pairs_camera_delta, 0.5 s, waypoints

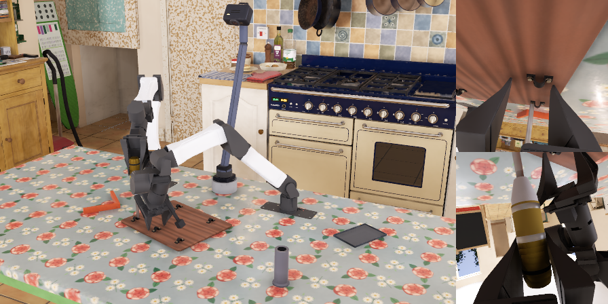R -313 68 1867, -1 75 -66, 100 0 -2, 36. L -238 242 1847, -28 67 69, -83 20 -53, 56. Camera 1600, -1 -95 -32

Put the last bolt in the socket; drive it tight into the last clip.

R: position x=+0 y=+0 z=+0 rotation rx=-0.5 ry=+0.0 rz=+0.0 grip=-10 | L: position x=+0 y=+1 z=+0 rotation rx=-0.1 ry=-0.3 rz=+0.6 grip=+1
